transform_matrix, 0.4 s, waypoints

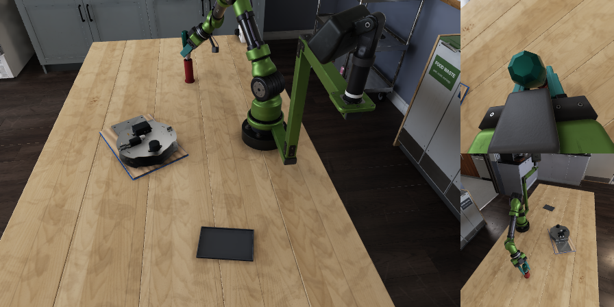R 266 -470 147, 59 -33 -74, -49 -87 -1, 38. Camera 250 957 765, -9 -75 -65, -99 13 0
matrix: 0.637 -0.492 0.594 0.266 -0.368 -0.870 -0.327 -0.470 0.678 -0.010 -0.735 0.147; gripper: 0.038

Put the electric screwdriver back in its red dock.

matrix: 0.638 -0.488 0.596 0.265 -0.362 -0.873 -0.327 -0.470 0.679 -0.007 -0.734 0.140; gripper: 0.028
